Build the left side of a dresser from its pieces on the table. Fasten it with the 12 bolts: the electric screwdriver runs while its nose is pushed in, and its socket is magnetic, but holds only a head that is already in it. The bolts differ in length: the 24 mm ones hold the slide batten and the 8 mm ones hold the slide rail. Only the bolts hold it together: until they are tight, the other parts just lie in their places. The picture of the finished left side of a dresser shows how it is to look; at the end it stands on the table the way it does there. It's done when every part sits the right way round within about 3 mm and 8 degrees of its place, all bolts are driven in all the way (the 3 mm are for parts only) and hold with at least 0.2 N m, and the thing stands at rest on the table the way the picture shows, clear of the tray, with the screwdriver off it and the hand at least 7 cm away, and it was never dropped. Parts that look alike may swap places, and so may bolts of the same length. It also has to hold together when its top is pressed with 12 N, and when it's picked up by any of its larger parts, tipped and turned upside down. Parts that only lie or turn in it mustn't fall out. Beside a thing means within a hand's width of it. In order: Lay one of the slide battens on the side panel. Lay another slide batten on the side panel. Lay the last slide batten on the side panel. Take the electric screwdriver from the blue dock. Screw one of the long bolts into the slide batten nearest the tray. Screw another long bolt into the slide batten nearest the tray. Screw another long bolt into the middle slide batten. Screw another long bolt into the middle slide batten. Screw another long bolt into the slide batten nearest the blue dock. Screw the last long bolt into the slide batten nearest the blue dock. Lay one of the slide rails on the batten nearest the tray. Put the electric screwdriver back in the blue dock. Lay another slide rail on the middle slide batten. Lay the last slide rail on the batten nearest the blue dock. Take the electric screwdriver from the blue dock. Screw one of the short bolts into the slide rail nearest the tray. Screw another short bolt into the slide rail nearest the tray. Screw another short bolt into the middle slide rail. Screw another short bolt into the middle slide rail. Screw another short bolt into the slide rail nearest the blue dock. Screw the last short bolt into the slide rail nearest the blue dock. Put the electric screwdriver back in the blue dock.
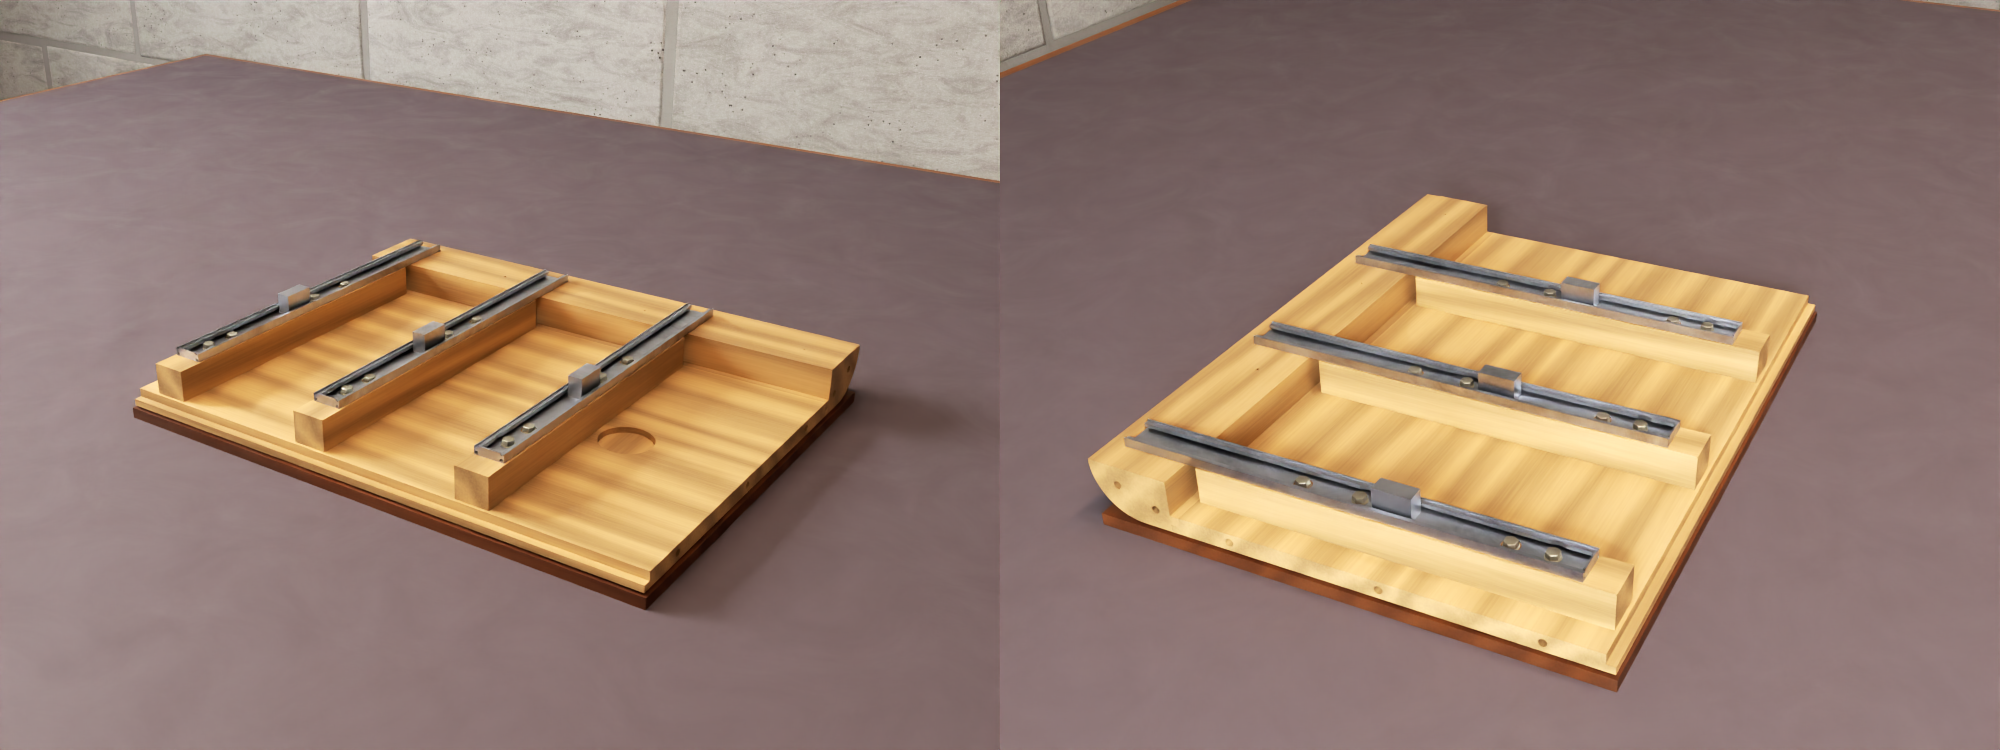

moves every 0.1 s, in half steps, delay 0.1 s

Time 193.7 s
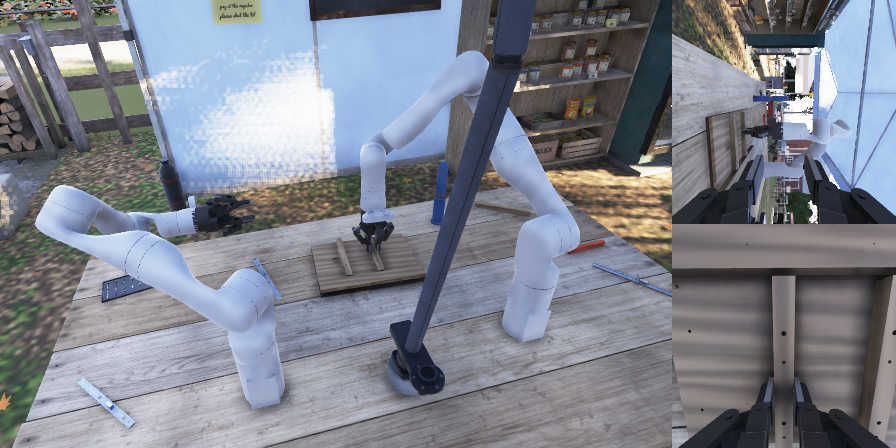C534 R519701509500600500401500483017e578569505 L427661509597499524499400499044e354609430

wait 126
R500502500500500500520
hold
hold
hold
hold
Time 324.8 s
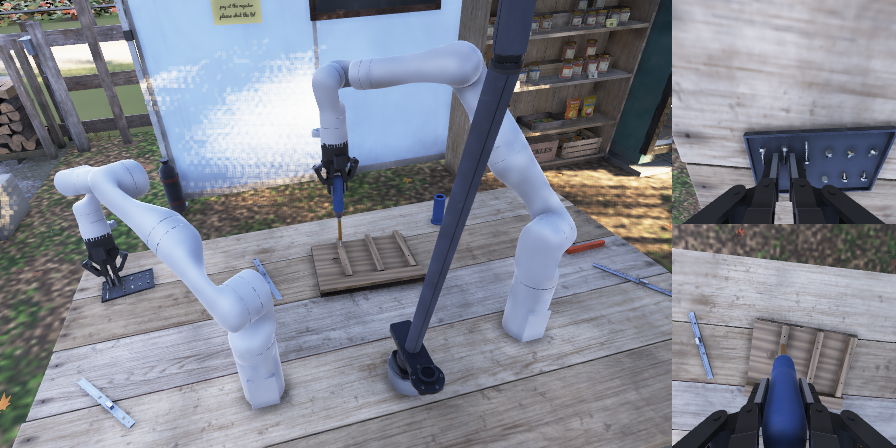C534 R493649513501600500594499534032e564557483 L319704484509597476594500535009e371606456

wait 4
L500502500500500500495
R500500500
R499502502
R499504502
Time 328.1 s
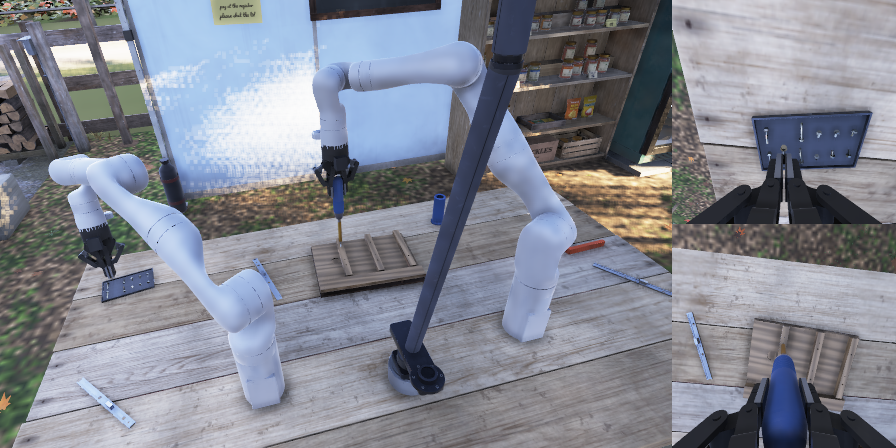C534 R493650513501600500594499534032e564557483 L320696484509597476594500535002e372602455

hold
hold
hold
hold
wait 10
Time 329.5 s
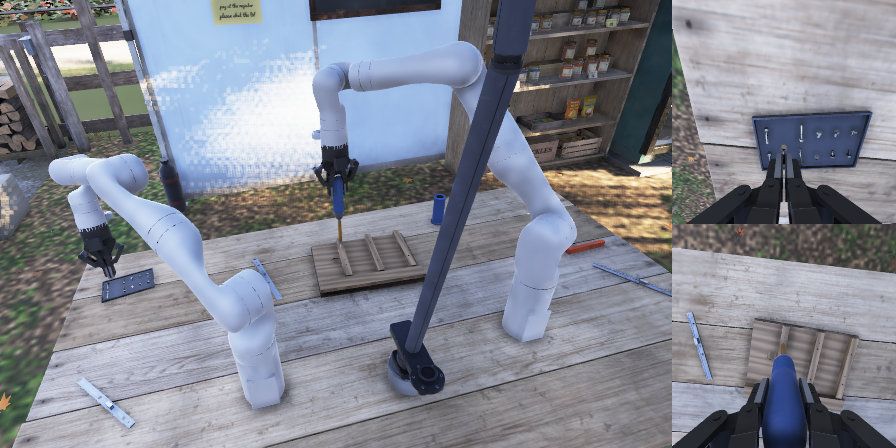C534 R493650513501600500594499534032e564557483 L320696484509597476594500535002e372602455

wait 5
R500502500
R502508501
R502512501
R502512501
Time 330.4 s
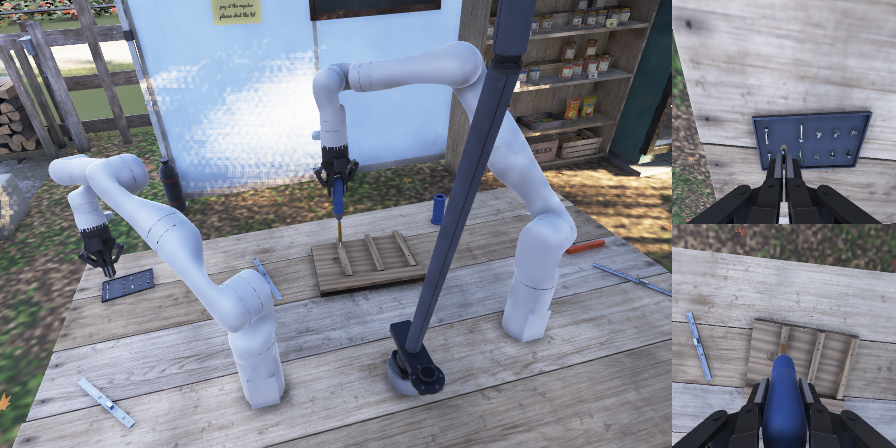C534 R493651513501600500594499534032e564557483 L320696484509597476594500535002e372602455

R500508500
R499504502
R499502502
hold
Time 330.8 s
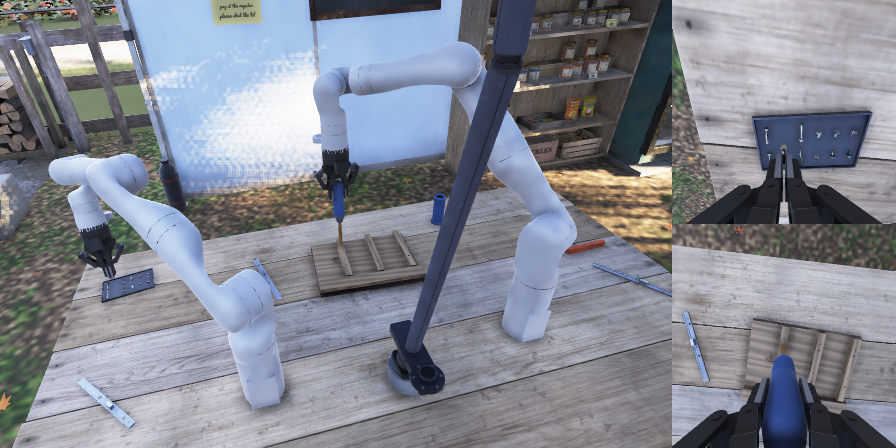C534 R493653514501600500594499534032e564558484 L320696484509597476594500535002e372602455

R500500500
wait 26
R501498498
hold
R500500500
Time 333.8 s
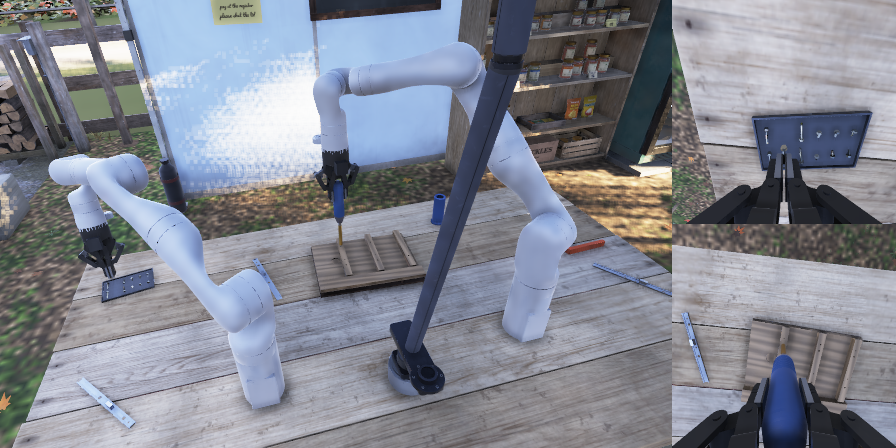C534 R493654513501600500594499534032e564558484 L320696484509597476594500535002e372602455

R500500500e502504507
hold
hold
hold
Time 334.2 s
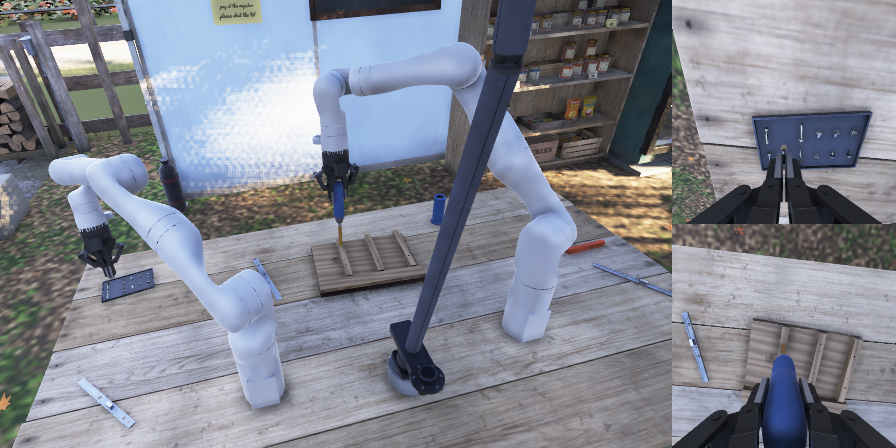C534 R493654513501600500594499534032e564558485 L320696484509597476594500535002e372602455

hold
hold
hold
hold
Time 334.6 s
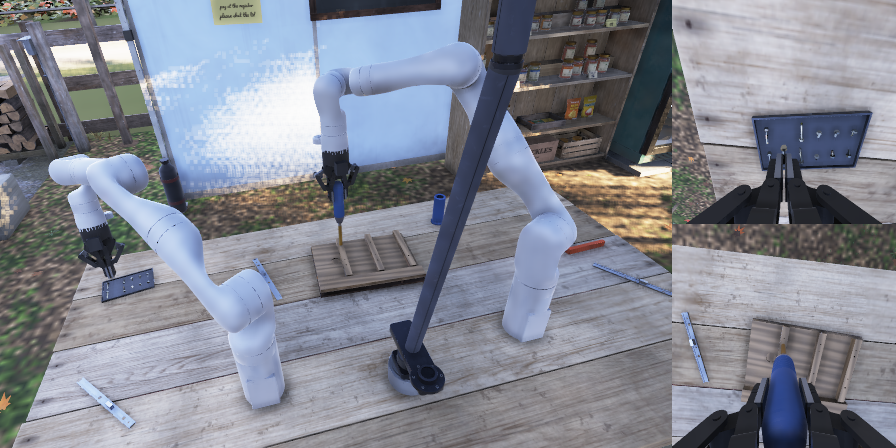C534 R493654513501600500594499534032e564558485 L320696484509597476594500535002e372602455

hold
hold
hold
hold
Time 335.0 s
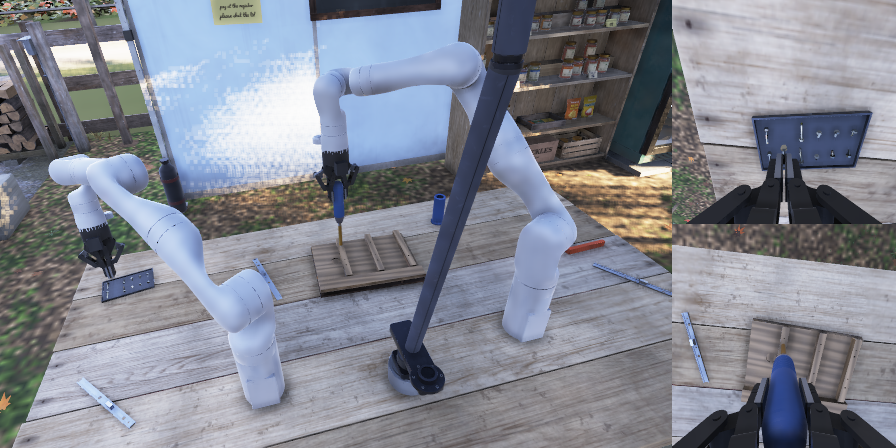C534 R493654513501600500594499534032e564558485 L320696484509597476594500535002e372602455

hold
hold
hold
hold
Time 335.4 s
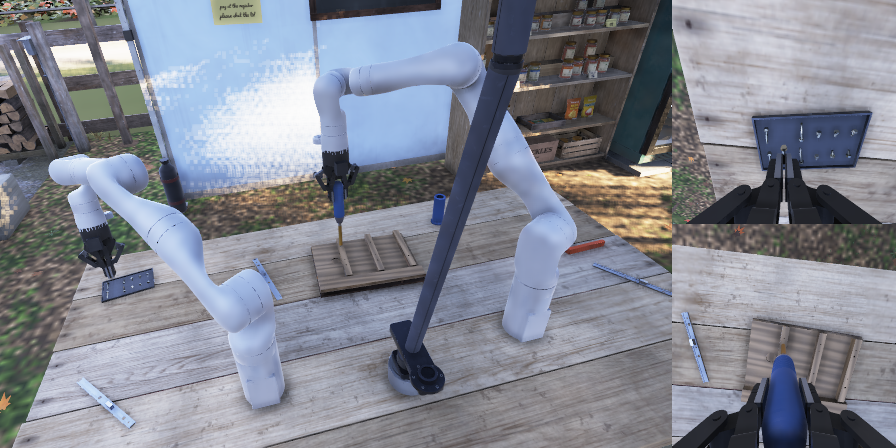C534 R493654513501600500594499534032e564558484 L320696484509597476594500535002e372602455

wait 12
R500502500 L506498500501502498500
R500504500 L516496501502506494500
R500510500 L535492503503512490500
R500514500 L562490503506520481500
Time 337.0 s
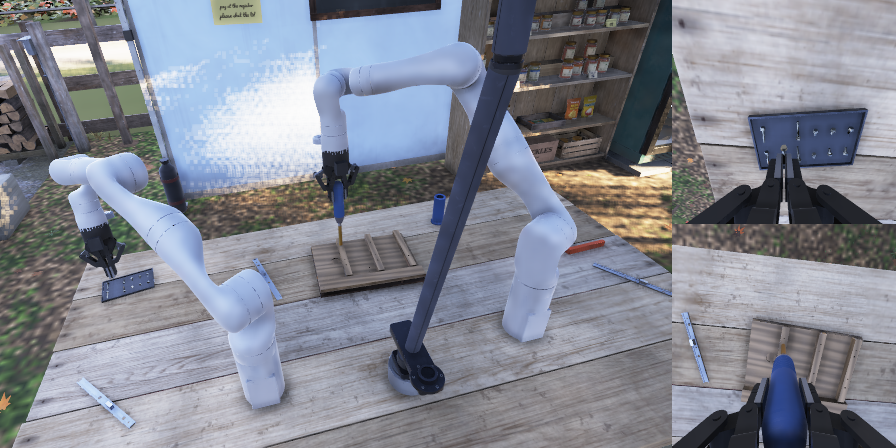C534 R493654513501600500594499534032e564558485 L322695485511597477595497532002e373599455

R501514498 L584484506510528476500
R501512498 L595480505511534472500
L603480507513536471500
L606482504514534469500
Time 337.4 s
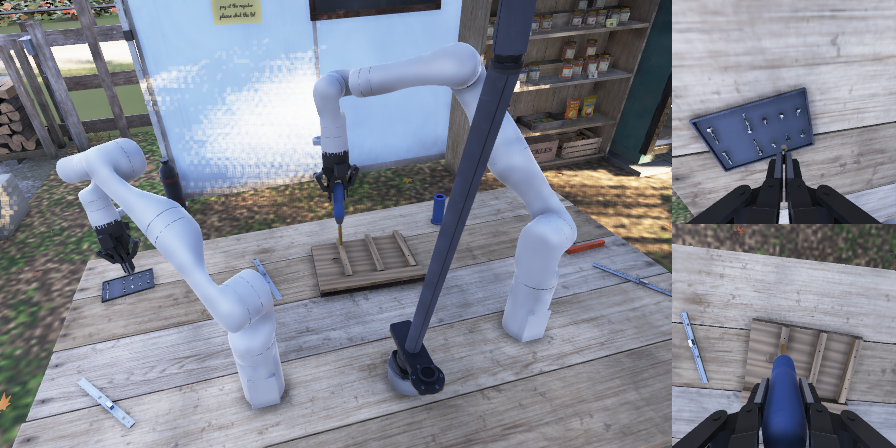C534 R493655513501600501594499534032e564558484 L340692486524595480597478510002e376588451

R500512500 L604482501514534469500
L606484502514534469500
L608488504517534467500
L605486506518534468500
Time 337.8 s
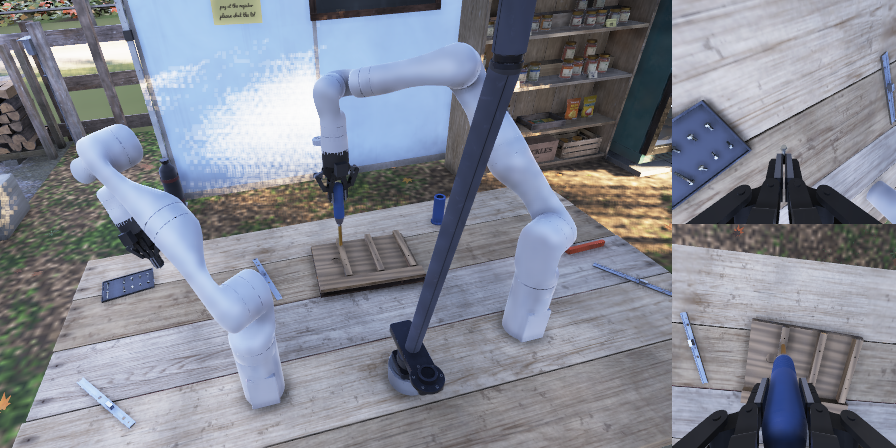C534 R493655513501600500594499534032e564558485 L366688487541589482587455478002e378581447

L603488505520532469500
L603490505522530469500
L604492503522530469500
R500512500 L606492504524530470500
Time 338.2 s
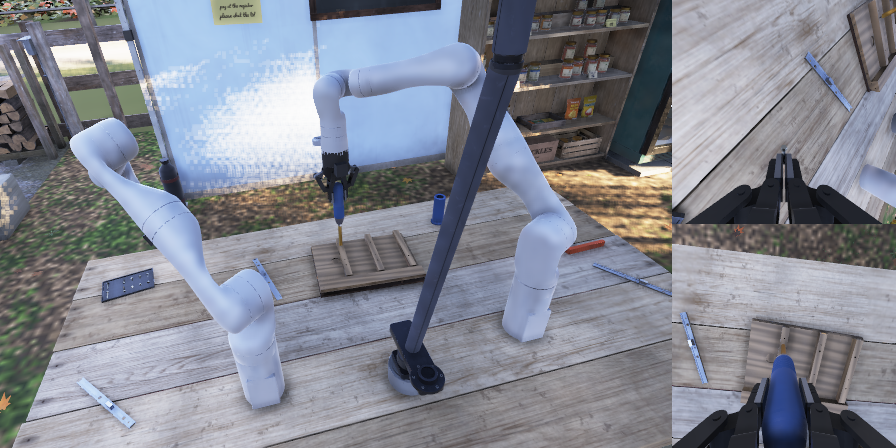C534 R493655513501600500594499534032e564558485 L386686487554582484570445454002e377579443

L603494505526528470500
R500512500 L600496502528528471500
L603496505528526471500
R500512500 L605498506530524472500
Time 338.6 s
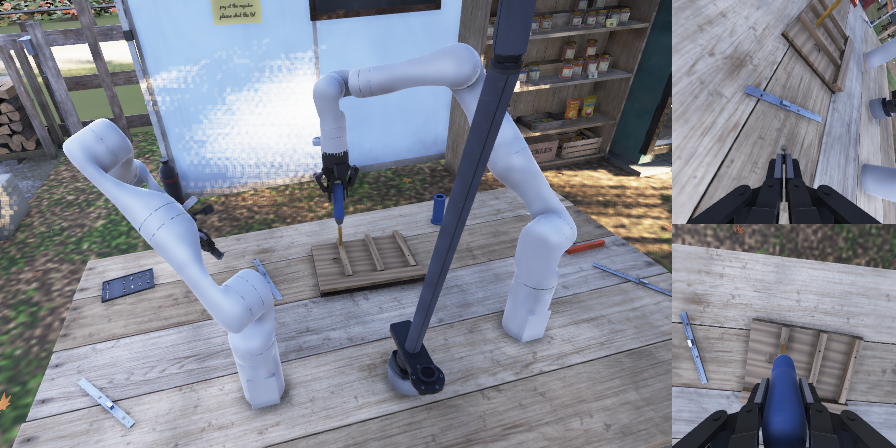C534 R493655513501600500594499534032e564559485 L409685489567573485545445430002e375579441

L606502504532524470500
L606502504532522470500
R502512501 L603502505532520472500
L601506507534520473500
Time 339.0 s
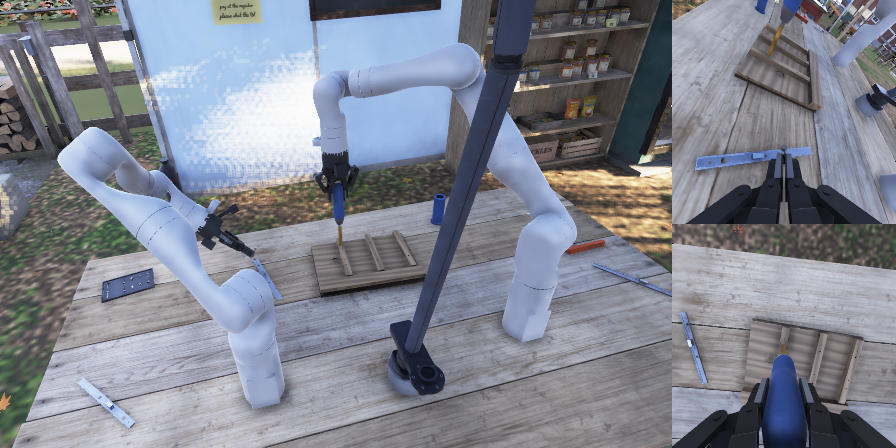C534 R493655513501600500594499534032e564559485 L432685490579560488520457412002e370586441

L603510505536520472500
R500512500 L603506507536518472500
L600504508536516473500
L594506509535514475500
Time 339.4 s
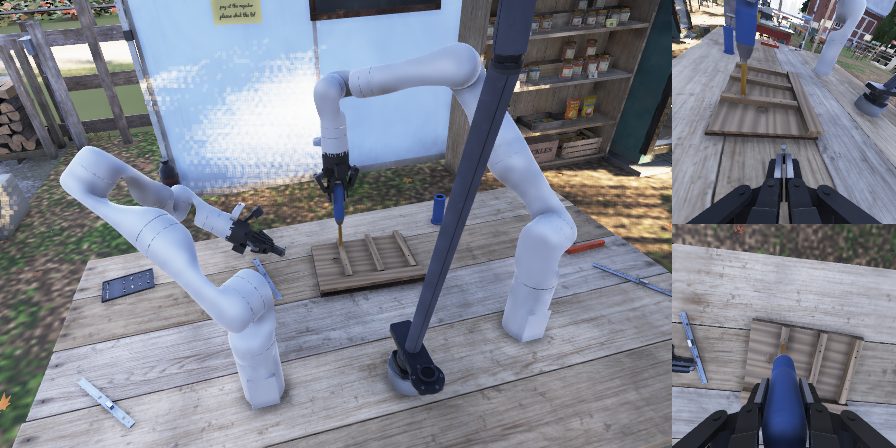C534 R493655513501600500594499534032e564559485 L454686491588546489499480402002e365599444

L580508504530512478500
R500512500 L556506503519508485500
L533506502511504491500
L514504502
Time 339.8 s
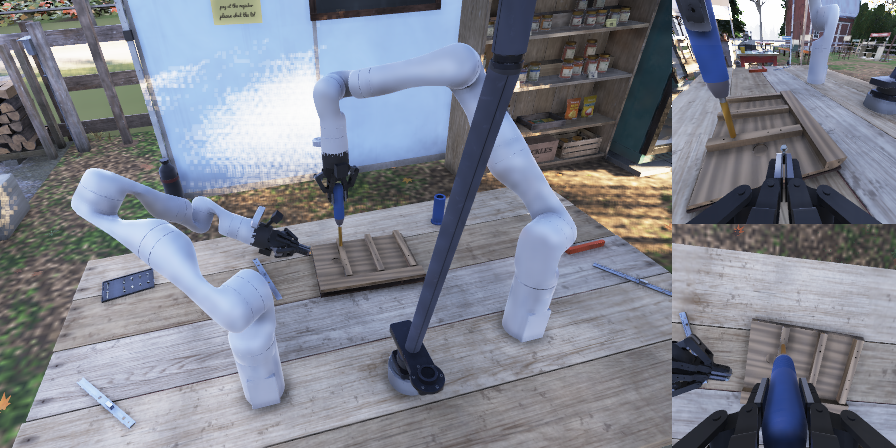C534 R493656513501600500594499534032e564559485 L469687492593536489489499401002e363611447

R502512501
hold
R500512500
R500512500
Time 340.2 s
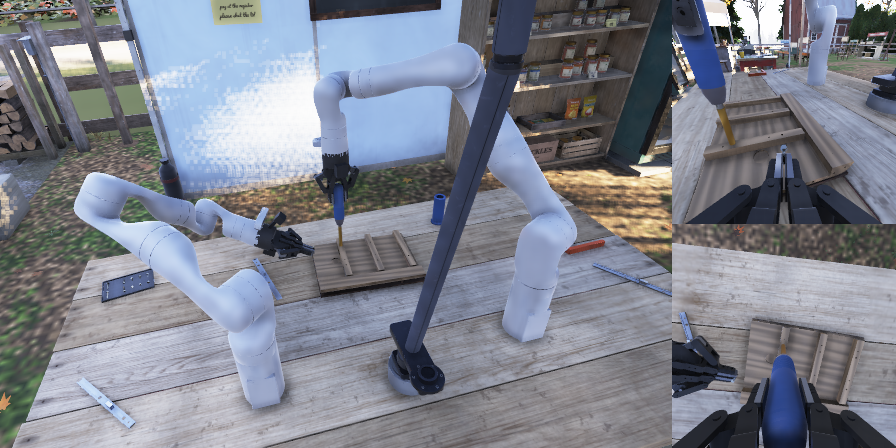C534 R493656513501600500594499534032e564559485 L470687492593535490489501401002e363611447

hold
hold
R500512500
hold
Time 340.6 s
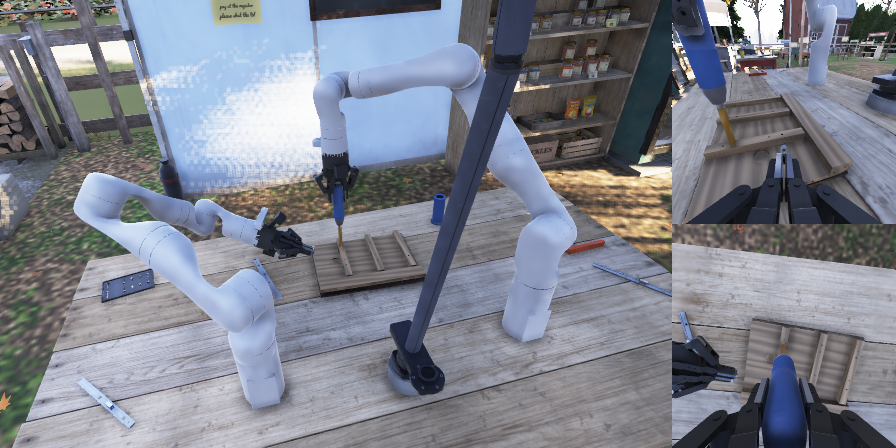C534 R493656513501600500594499534032e564559485 L470688492593535490489500401002e362611447

hold
hold
R501512498
hold
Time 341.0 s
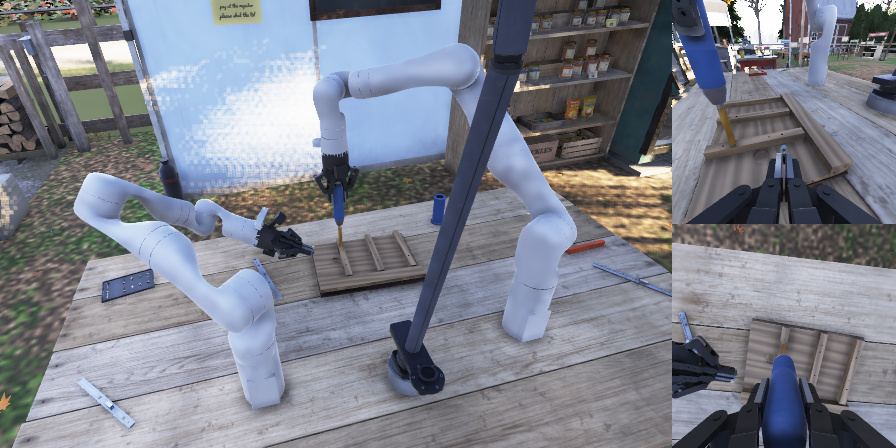C534 R493656513501600500594499534032e563559485 L470688492593535490489500401002e362611447

hold
R500512500
hold
hold
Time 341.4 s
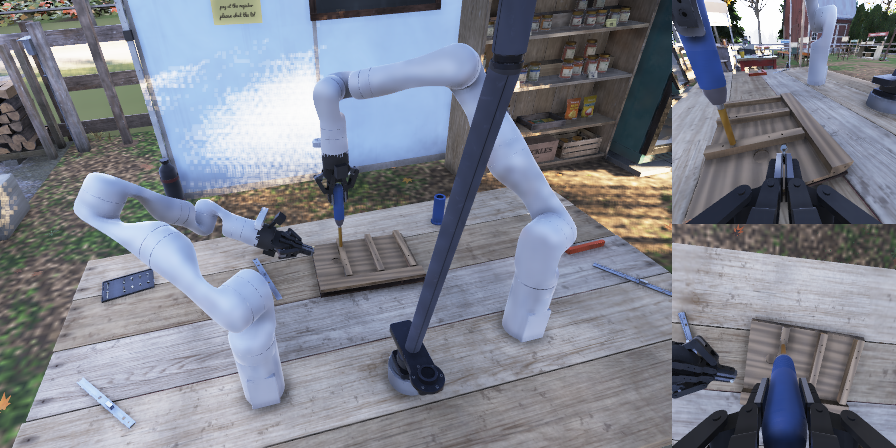C534 R493656513501600500594499534032e563559485 L470688492593535490489500401002e362611447

hold
hold
hold
hold
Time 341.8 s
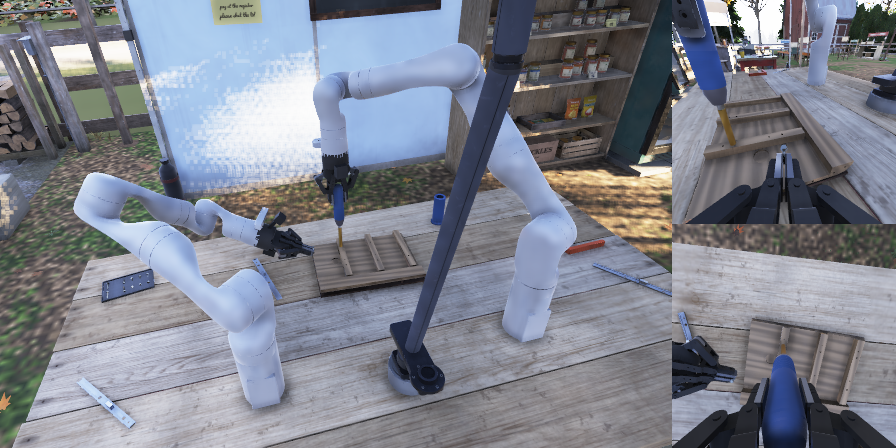C534 R493656513501600500594499534032e563559485 L470688492593535490489500401002e362611447

hold
hold
hold
hold
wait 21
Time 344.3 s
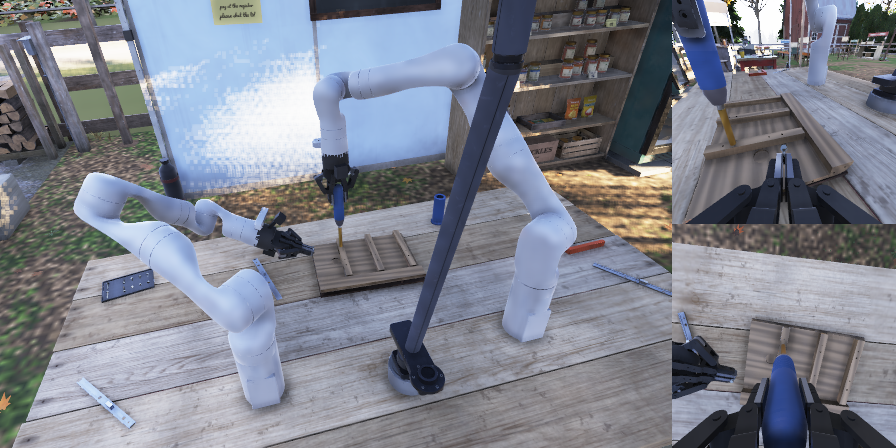C534 R493656513501600500594499534032e563559485 L470688492593535490489500401002e362611447

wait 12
R502506501
R503492499
R503472499
R503448499
R501424498
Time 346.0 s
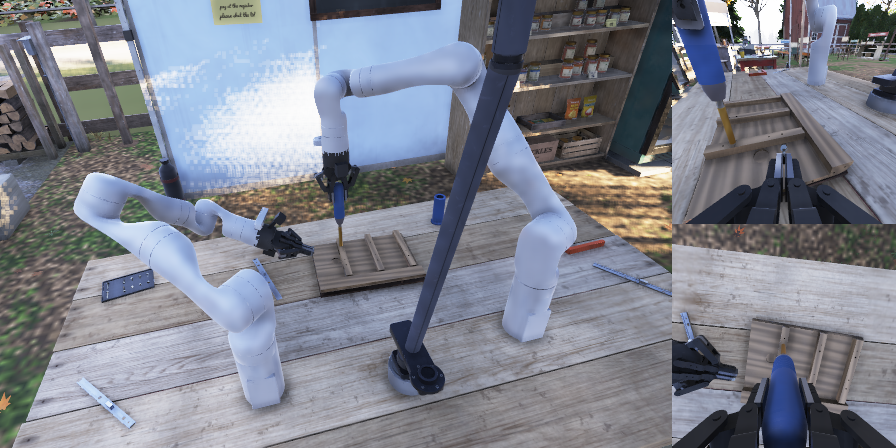C534 R494651513501600500594499534032e565557484 L470688492593535490489500401002e362611447

R499438497
R499466497
R499482502
hold
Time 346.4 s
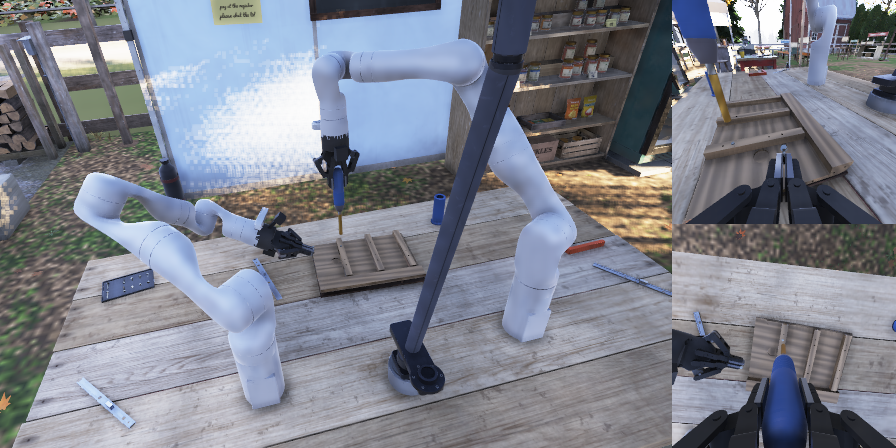C534 R494642513501600500594499534032e565556482 L470688492593535490489500401002e362611447

hold
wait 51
R495492494500502500500
R487486488500504500500
R472472475500508500500
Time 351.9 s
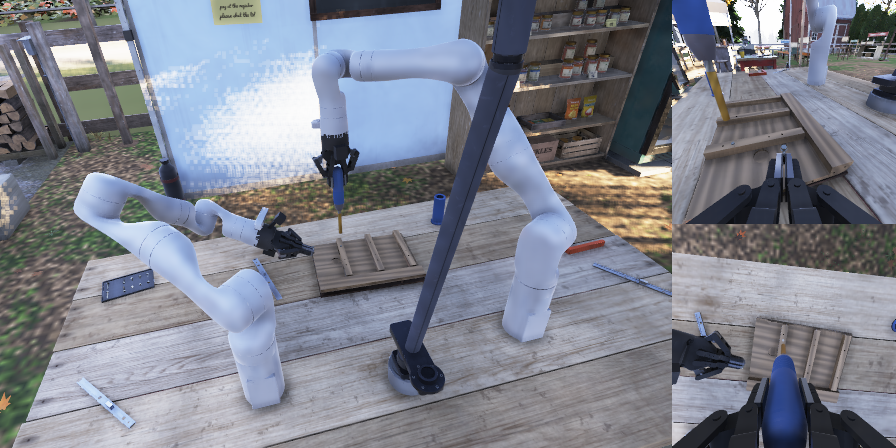C534 R493641512501600500595499533032e564556481 L470688492593535490489500401002e362611447

R460460460500512500500
R449454448500516500500
R443454440501518498500
R442462438501518498500
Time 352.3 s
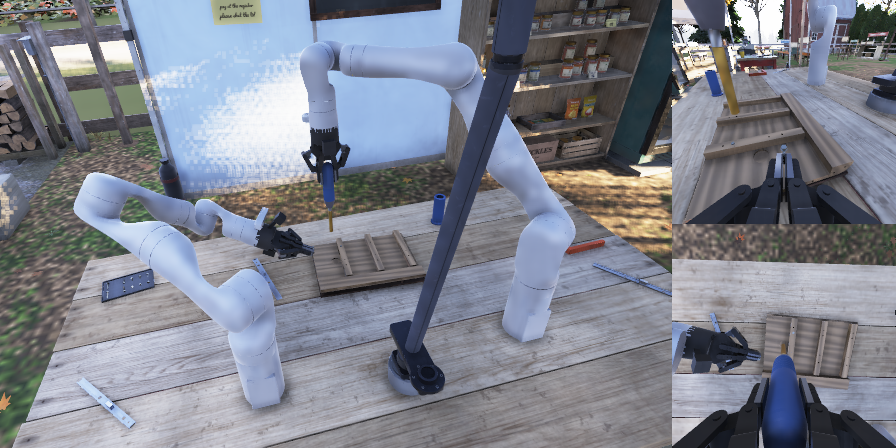C534 R484633503501600500597499523032e555558476 L470688492593535490489500401002e363611447

R444470438502518501500
R460490454502514501500
R480510477
R494514494
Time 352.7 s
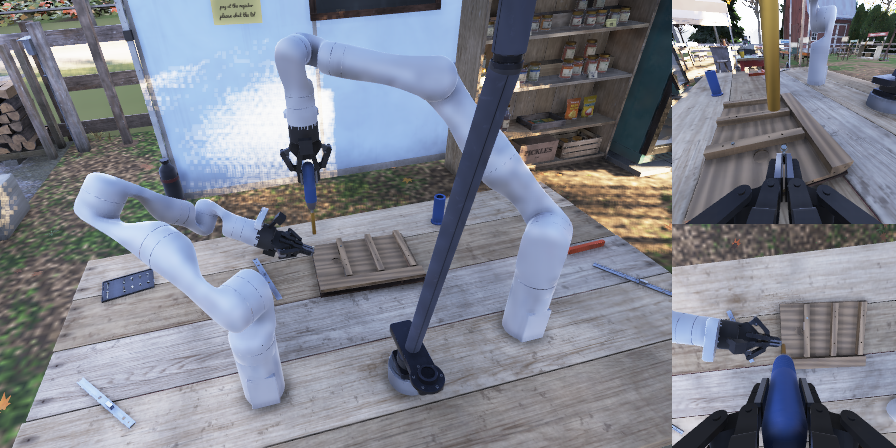C534 R474629492501600501599498512032e547561470 L470688492593535490489500401002e363611447

R499506497497500501500
hold
hold
hold
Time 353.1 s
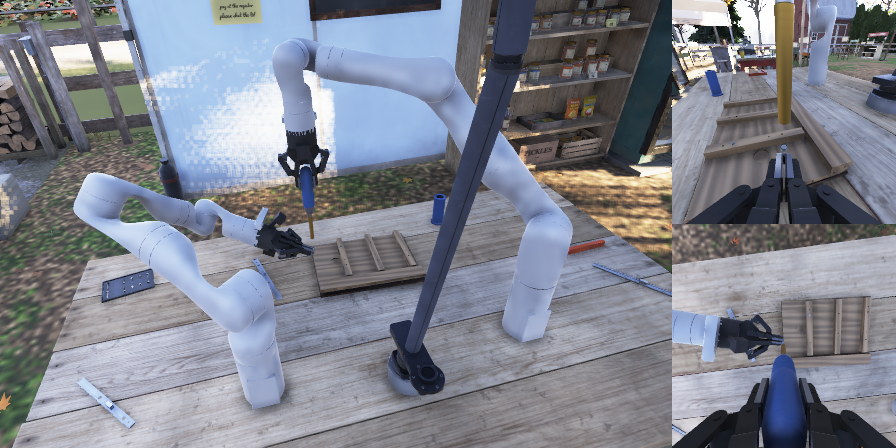C534 R473630492501600500599499511032e548561471 L470688492593535490489500401002e362611447

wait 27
R500500500
R500508500
R500520500
R502526501
